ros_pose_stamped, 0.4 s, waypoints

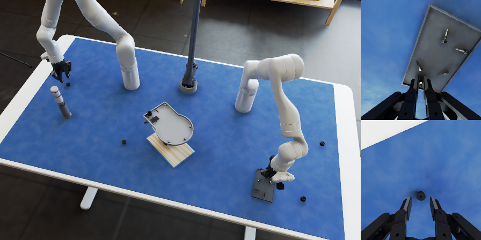R 160 -694 63, 0 -1 -100, -94 34 0, 38. L 467 501 31, -13 -4 -99, 30 -95 0, 9. Camera 1166 220 1309, -57 -13 -81, -24 97 2
right_pose: {position: {x: 0.1604, y: -0.6944, z: 0.0628}, orientation: {x: 0.573, y: -0.819, z: 0.003, w: 0.001}}
right_gripper: {position: 0.0380}
left_pose: {position: {x: 0.4671, y: 0.5010, z: 0.0306}, orientation: {x: 0.986, y: 0.154, z: -0.068, w: 0.009}}
left_gripper: {position: 0.0094}

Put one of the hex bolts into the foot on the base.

left_pose: {position: {x: 0.4669, y: 0.5009, z: 0.0326}, orientation: {x: 0.986, y: 0.154, z: -0.068, w: 0.009}}
left_gripper: {position: 0.0233}
